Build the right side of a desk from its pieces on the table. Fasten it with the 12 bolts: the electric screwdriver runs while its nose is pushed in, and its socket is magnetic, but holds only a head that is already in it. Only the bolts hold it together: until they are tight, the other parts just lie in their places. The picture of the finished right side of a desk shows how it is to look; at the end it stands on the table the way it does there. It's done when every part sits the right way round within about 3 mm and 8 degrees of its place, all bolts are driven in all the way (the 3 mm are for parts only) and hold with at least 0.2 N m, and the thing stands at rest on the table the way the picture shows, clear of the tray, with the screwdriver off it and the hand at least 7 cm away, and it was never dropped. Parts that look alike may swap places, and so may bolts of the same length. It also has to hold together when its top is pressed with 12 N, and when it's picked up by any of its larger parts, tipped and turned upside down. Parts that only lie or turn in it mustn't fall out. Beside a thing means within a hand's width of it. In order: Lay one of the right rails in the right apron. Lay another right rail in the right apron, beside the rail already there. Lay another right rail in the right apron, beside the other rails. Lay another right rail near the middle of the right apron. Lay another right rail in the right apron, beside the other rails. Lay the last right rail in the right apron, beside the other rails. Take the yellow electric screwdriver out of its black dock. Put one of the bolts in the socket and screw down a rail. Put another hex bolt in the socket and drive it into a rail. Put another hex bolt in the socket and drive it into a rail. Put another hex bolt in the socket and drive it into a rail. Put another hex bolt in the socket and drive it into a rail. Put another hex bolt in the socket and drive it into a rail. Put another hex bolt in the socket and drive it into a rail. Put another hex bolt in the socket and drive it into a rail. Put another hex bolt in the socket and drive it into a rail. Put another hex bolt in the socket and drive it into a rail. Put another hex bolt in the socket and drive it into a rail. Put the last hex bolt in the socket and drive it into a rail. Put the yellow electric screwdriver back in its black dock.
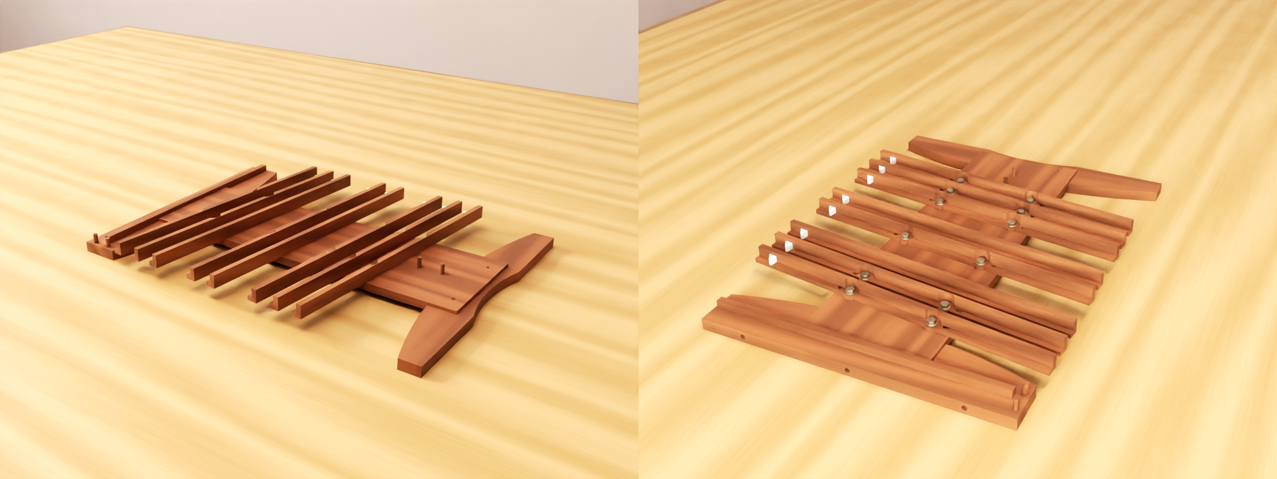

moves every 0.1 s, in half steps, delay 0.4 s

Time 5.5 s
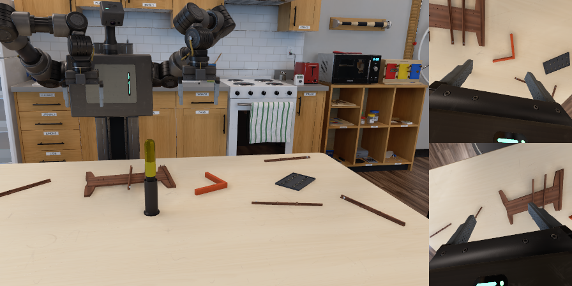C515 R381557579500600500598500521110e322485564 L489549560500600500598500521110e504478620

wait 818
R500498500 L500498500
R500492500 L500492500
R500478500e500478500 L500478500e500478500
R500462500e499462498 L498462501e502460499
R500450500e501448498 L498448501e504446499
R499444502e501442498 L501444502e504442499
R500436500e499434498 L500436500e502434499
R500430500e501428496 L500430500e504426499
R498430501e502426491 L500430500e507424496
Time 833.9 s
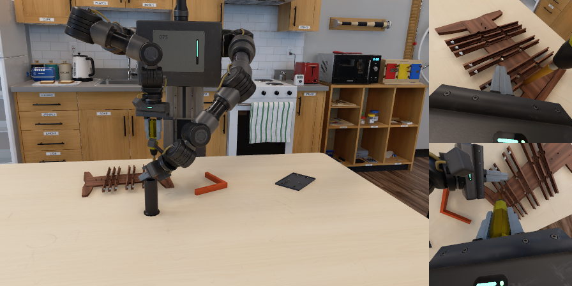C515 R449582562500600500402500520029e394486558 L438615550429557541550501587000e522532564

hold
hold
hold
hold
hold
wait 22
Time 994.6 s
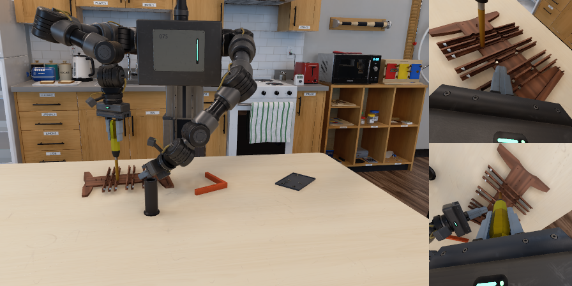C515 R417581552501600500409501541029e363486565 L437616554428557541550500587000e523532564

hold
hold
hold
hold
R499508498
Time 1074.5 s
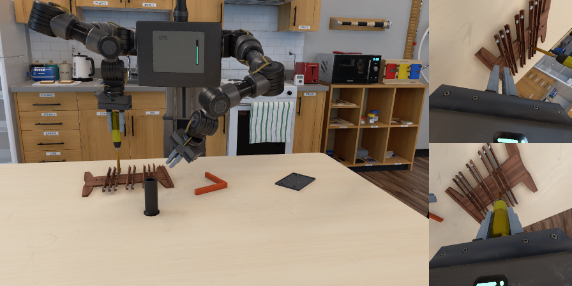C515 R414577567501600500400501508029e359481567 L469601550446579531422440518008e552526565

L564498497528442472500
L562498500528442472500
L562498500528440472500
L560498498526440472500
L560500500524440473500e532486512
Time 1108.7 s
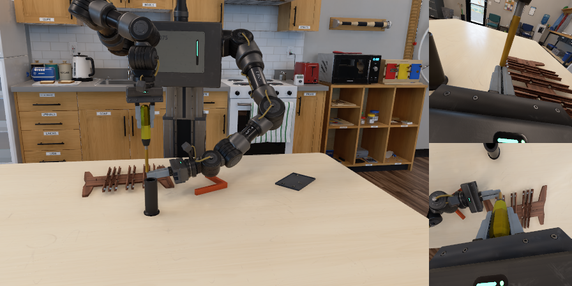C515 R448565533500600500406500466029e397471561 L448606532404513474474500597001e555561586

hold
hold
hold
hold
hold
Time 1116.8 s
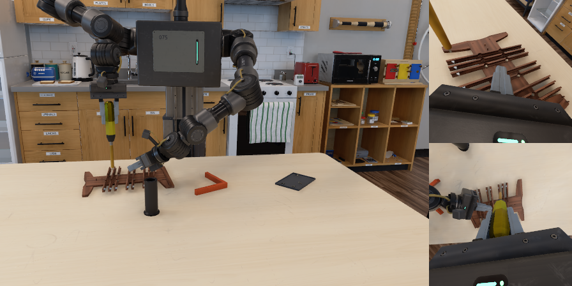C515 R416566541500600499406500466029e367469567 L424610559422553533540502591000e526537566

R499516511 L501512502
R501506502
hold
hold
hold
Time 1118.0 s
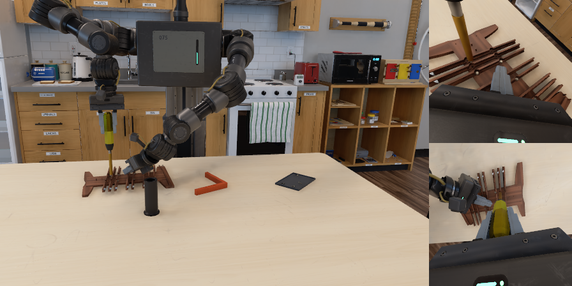C515 R412575551500600499406500466029e361475568 L421614562429557541549500587000e515536567

hold
hold
hold
hold
hold
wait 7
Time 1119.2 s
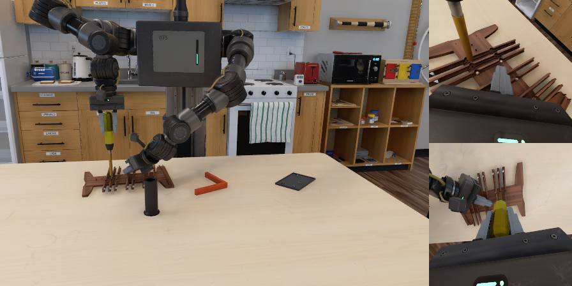C515 R412575551500600499406500466029e361475568 L421614562429557541549500587000e515536567

hold
hold
hold
hold
hold
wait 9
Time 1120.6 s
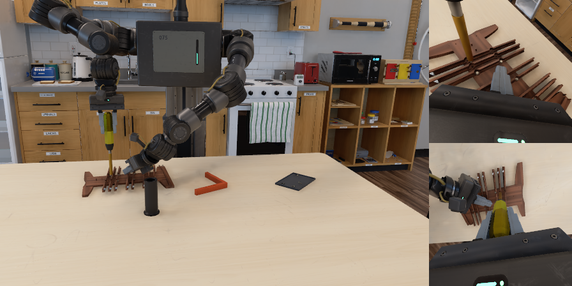C515 R412575551500600499406500466029e361475568 L421614562429557541549500587000e515536567

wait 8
R502502501
R504506501
R504508499
R504508499
R502508499
R500506500
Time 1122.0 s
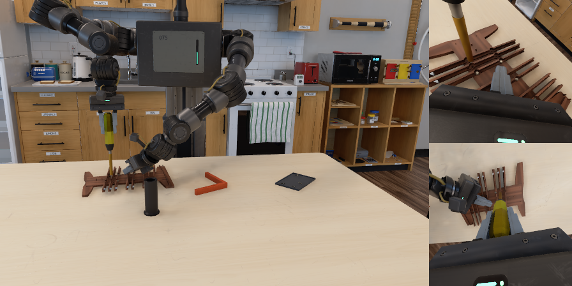C515 R412575551500600499406500466029e362475568 L421614562429557541549500587000e515536567

R498506501
R501504502
R501504502
R500504500
Re502498499
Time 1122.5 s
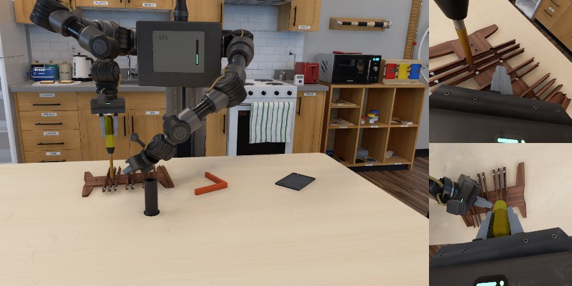C515 R413578550500600499406500466029e362477567 L421614562429557541549500587000e515536567

R499500498
R502498499
hold
R501498502
R499498502
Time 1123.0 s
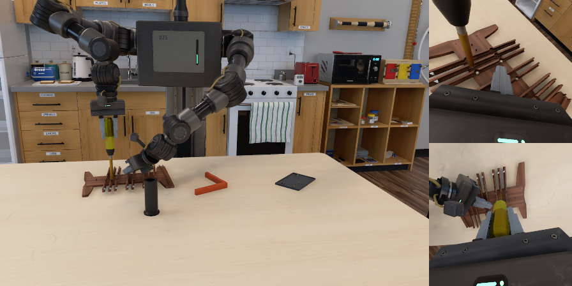C515 R412579550500600500406500466029e363477567 L421614562429557541549500587000e515536567

R498498501
R500500500
hold
R502502499
R502502499
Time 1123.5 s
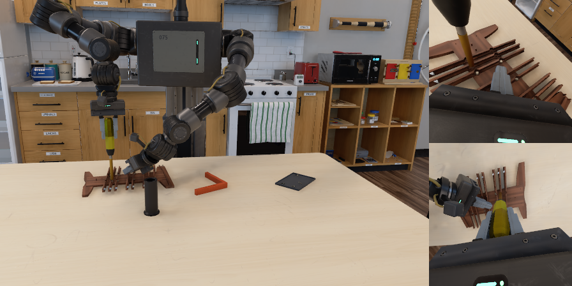C515 R412579550500600499406500466029e362478567 L421614562429557541549500587000e515536567

R501502502
R501502502
R500502500
R500504500
R500506500
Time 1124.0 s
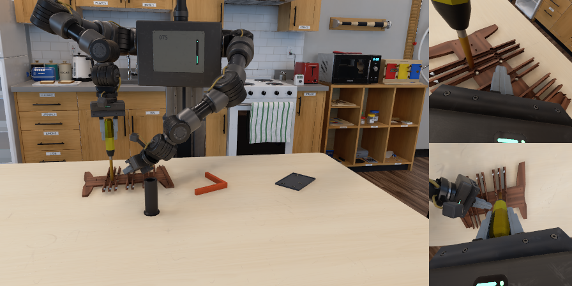C515 R412580550500600500406500466029e363478566 L421614562429557541549500587000e515536567

R498508501
R500498500
hold
hold
hold
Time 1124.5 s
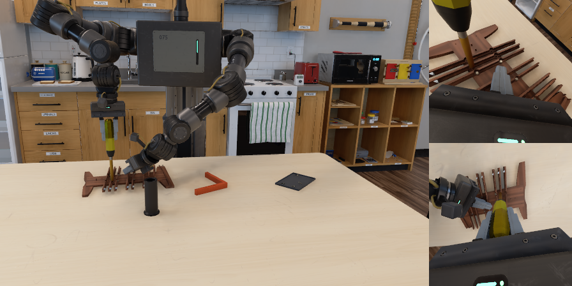C515 R412581550500600499406500466029e363479566 L421614562429557541549500587000e515536567

R500500500
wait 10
R500502500 L500502500
R500506500 L500506500
R500508500 L500508500
R502508499 L500506500
R502508499 L500504500
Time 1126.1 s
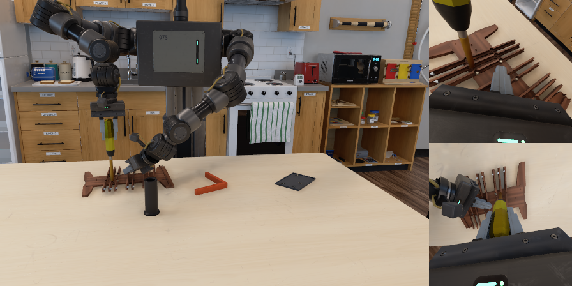C515 R412580550500600500406500466029e363479566 L421614562429557541549500587000e515536567

R500508500 L500504500
L499504498
hold
hold
R500508500
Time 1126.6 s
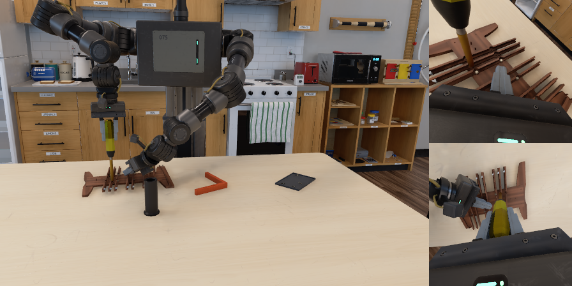C515 R413581550500600500406500467029e363479566 L421616563429557541550500587000e515537567

hold
R502508499
hold
R502508499
hold
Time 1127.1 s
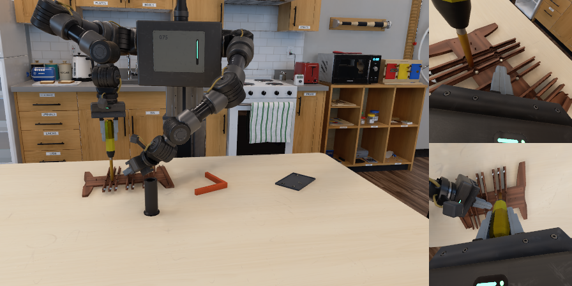C515 R413581550500600499406500467029e363479566 L421616562429557541550500587000e514537567

hold
hold
hold
hold
R499508498
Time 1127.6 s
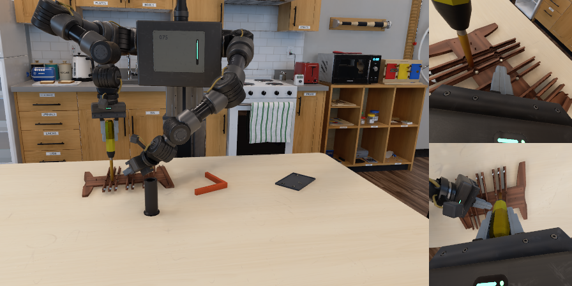C515 R413581550499600499406499467029e363479566 L421616562429557541550500587000e514537567

hold
hold
hold
R499508498
hold
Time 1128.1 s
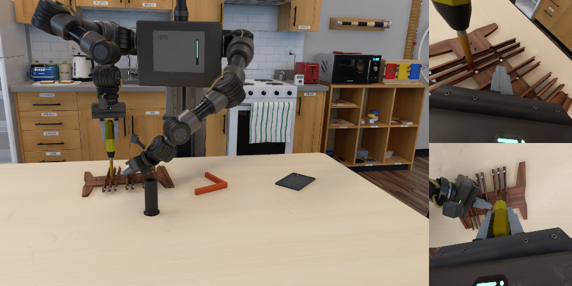C515 R413582550500600500406500467029e363480566 L421616562429557541550500587000e514537567

hold
hold
R500508500
hold
hold
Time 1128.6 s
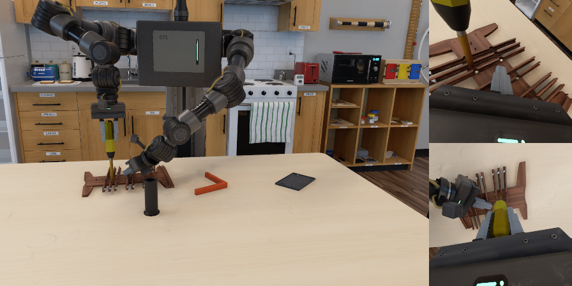C515 R413582550500600500406500466029e363480566 L421616562429557541550500587000e514537567

R500508500
hold
hold
hold
hold
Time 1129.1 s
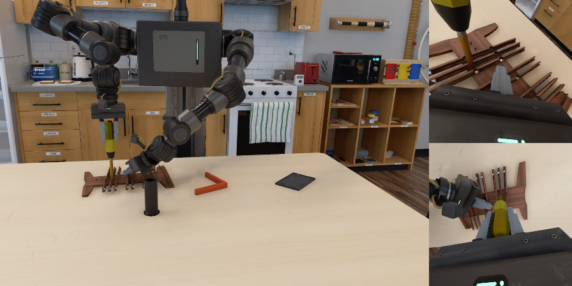C515 R413582550500600500406500467029e363480566 L421616562429557541550500587000e514537567

hold
hold
hold
hold
hold
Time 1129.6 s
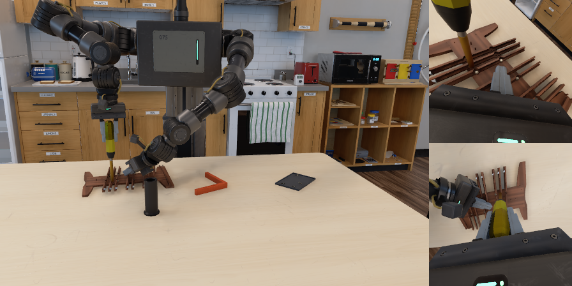C515 R413582550500600499406500467029e363480566 L421616562429557541550500587000e514537567

hold
hold
hold
hold
R502506499499500498500
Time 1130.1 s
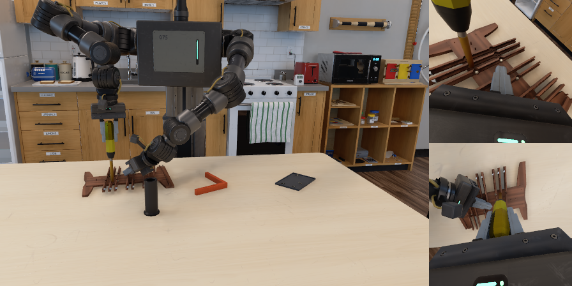C515 R413582550500600499406500467029e363480566 L421616562429557541550500587000e514537567

hold
hold
hold
hold
hold
hold
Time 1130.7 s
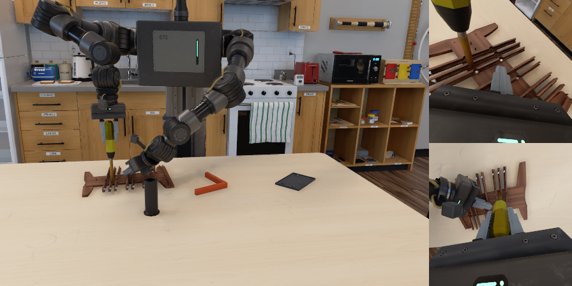C515 R413582550500600499406500466029e363480566 L421616562429557541550500587000e514537567

hold
hold
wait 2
L501506498
L501508498
L501510498
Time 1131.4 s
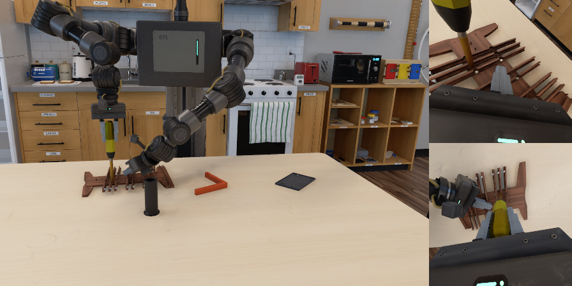C515 R413582550500600499406500466029e363480566 L421616562429557541550500587000e514537567

hold
hold
hold
hold
hold
hold
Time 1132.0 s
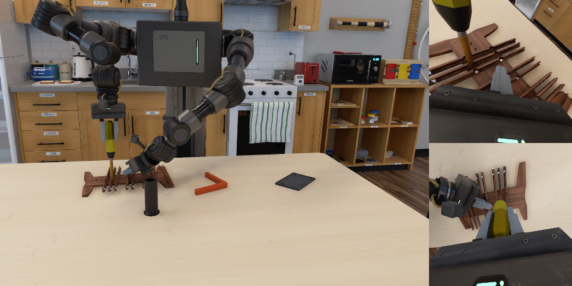C515 R413582550500600499406499466029e363480566 L421616562428556541550500587000e514538567

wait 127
R502504499
R502498499
R500490500
R500484500
R500476500
R499476498
R499484498 L501504498
L503496497499498496514
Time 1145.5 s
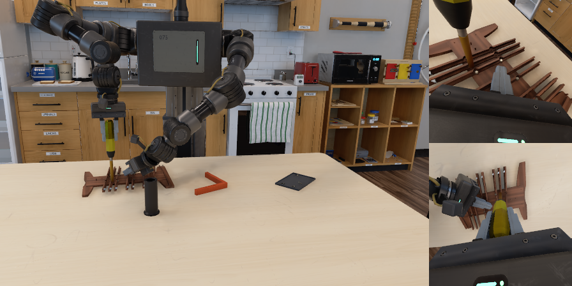C515 R413580551501600499406500466029e362479566 L421616562428556542550499587000e514538567

L509480495504494493509
L519466493509488489500
L534464489519478480500
L548470485528470474500
L559478480535464468500
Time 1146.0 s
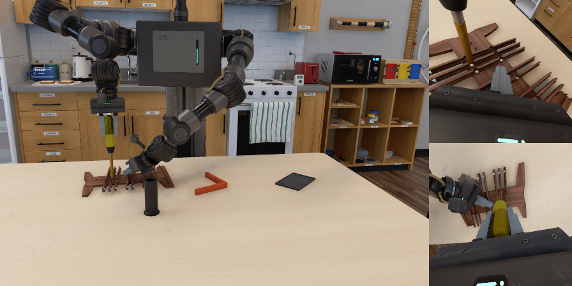C515 R412577550501600499406501466029e362477567 L422614562429558541548497588004e516536566

L567486480536458465500
L569488479538456463500
L569488481538454463500
L566488482536454465500
L565488480534452466500
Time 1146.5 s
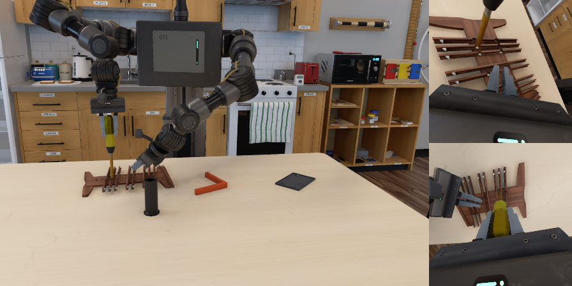C515 R413577550501600499406500466029e362477567 L434607558433565536518467593008e529530563

L563490481533452468500
L563490481533450468500
L564492485531450469500
L565492488530448467500
L566492490531446469500
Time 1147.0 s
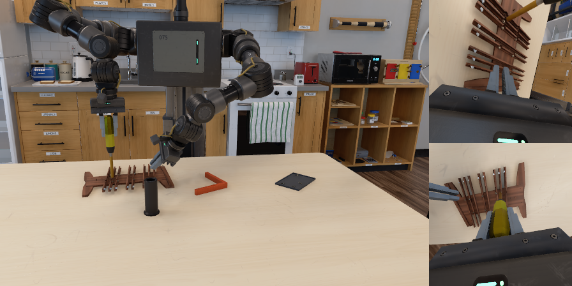C515 R413577550501600499406500466029e362477567 L452604553440574531466441574008e542527563

L564494491529446469500
L564496491528444472500
L563498489526444472500
L564498491526442472500
L562496491524442473500
